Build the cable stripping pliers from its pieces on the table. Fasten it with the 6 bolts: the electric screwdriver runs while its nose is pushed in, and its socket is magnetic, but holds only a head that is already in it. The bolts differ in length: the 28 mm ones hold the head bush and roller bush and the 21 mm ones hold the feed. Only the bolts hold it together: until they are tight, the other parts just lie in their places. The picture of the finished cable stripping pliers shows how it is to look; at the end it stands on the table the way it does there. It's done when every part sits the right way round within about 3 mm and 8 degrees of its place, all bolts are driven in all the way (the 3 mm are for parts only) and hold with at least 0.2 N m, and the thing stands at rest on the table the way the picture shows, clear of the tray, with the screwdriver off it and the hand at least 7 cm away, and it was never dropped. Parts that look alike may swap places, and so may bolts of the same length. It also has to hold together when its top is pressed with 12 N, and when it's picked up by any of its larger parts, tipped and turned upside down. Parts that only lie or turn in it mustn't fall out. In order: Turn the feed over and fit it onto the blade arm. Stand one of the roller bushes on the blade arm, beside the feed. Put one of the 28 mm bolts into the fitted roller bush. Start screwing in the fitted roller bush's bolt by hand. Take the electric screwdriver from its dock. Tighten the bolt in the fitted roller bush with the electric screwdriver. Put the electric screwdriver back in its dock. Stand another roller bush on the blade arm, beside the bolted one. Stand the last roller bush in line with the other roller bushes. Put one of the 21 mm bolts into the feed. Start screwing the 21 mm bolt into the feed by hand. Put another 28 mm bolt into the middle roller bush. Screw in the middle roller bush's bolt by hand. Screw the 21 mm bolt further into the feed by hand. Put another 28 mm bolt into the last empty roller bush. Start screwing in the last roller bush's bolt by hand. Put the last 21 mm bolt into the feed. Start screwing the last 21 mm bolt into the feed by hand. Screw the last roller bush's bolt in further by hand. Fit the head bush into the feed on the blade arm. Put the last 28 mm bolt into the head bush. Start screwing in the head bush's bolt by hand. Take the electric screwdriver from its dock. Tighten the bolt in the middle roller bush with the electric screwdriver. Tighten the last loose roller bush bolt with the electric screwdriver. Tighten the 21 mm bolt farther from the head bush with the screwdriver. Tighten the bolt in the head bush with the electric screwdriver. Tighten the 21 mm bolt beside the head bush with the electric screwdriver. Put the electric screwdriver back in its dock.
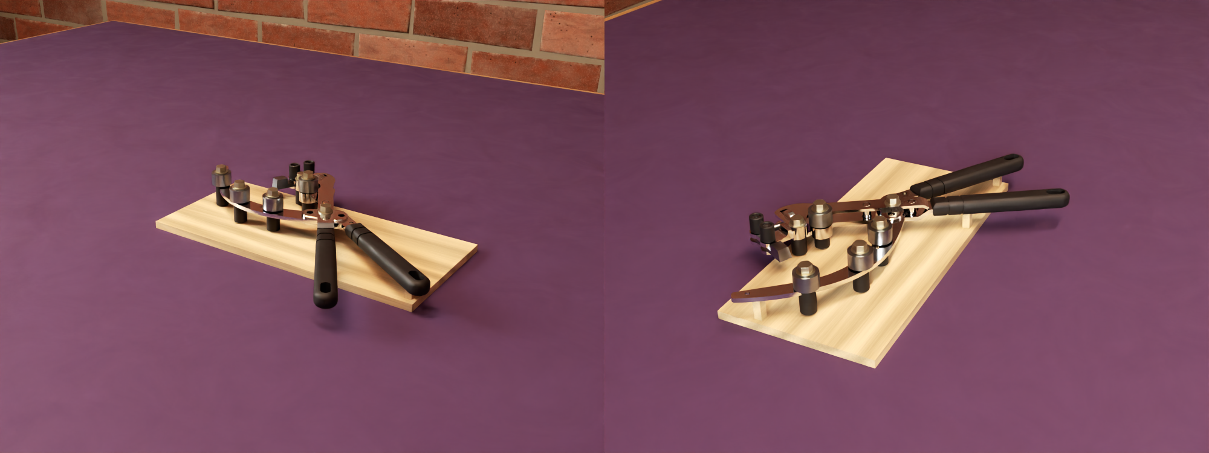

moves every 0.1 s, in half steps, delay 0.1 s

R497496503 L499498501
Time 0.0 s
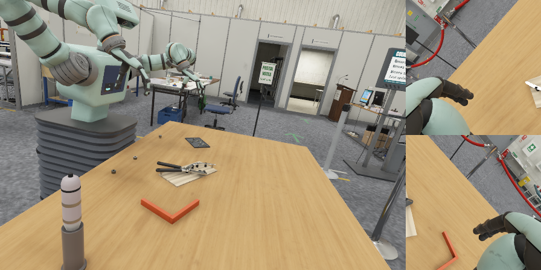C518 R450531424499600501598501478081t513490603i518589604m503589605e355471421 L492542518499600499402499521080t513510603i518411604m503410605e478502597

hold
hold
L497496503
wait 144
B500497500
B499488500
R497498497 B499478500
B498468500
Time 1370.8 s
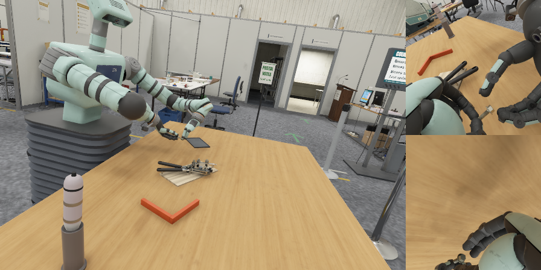C518 R480593515598516488498570572020t513523604i520555606m505556605e447546436 L488597513465594505514500599000t515467590i516455592m506462553e463566590

R511502497
R508500500
hold
R500496500501500499500 Li503512490
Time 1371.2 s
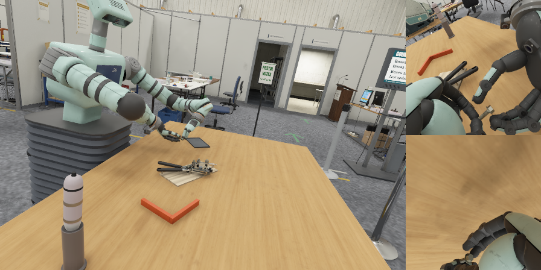C518 R483594515599513489499570572020t513523604i520555606m505556605e447546435 L488597513465594505514500599000t515467590i516455592m506462553e463566590

Rt500501500i500498500m500499500
Rt500505500i500494500m500495500
Ri500494500
Rt500505500i500493500m500495500
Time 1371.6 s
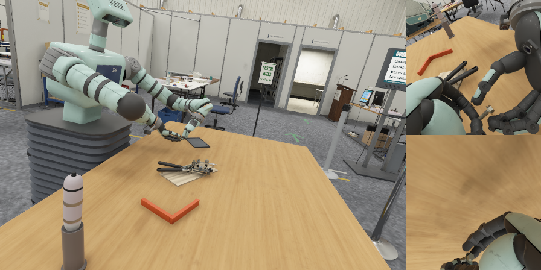C518 R483594515599512490499569572014t513526605i520552606m505553605e447546435 L488597513465594505514500599000t515467590i516455592m506462553e463566590

Rt500505500m500495500
Rt500501499i500498499m500499499
Rt500504499i500497499m500497499
Rt500504499i500496499
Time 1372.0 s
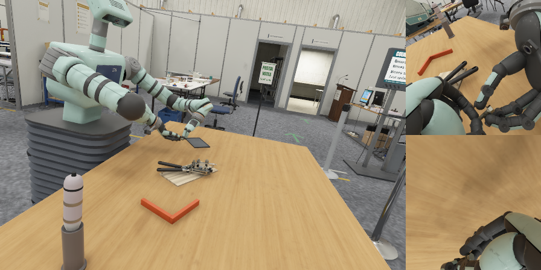C518 R483594515599512490499569572005t513530604i520547605m505549605e447546435 L488597513465594505514500599000t515467590i516455592m506462553e463566590

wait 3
Rm500498499
hold
hold
Rt500503499 Lt501492496i502511492
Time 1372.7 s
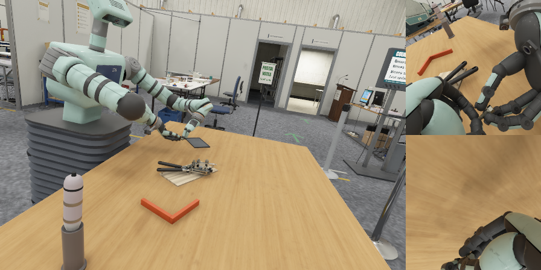C518 R483594515599512490499569572002t513531604i520545605m505547605e447546435 L488597513465594505514500599000t515467590i516455592m506462553e463566590

Lt500496499i501505497
Lt500501500i499500500
Li500499500
Lt500502500i500498500
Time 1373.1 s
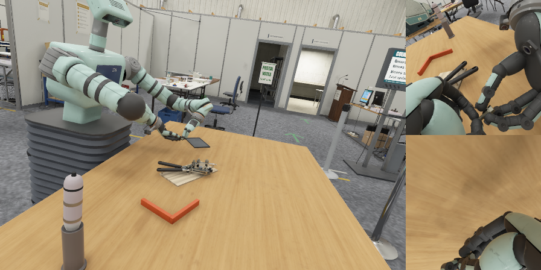C518 R483594515599512490499569572001t513532604i520544605m505547605e447546435 L488597513465594505514500599000t515468591i516455592m506462553e463566590

Rm500499500 Li500498500
Li499498500
Li500498500m500501504
Lm500500505
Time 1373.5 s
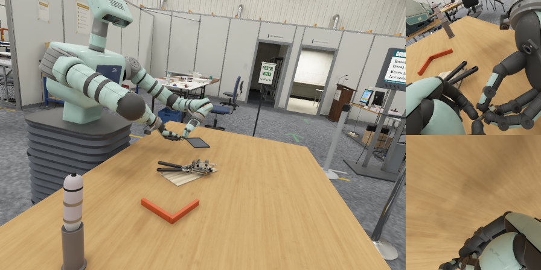C518 R483594515599512490499569572000t513533604i520544605m505547605e447546435 L488597513465594505514500599000t515469591i515452592m506462554e463566590

Li500499500
Lm499500505
hold
Lt500502500i500499500m500500502
